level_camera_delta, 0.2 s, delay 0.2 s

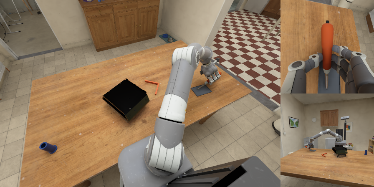R 594 695 702, 55 83 -2, 31 -23 -92, 22, tips 0 -24 175, 30 21 178, 0 21 178, -30 23 177. Base. Camera 775, 0 79 62, 100 0 0

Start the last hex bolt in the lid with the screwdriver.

R486499494500501500485t500523491i500487495m500487495r500488496 B500500500
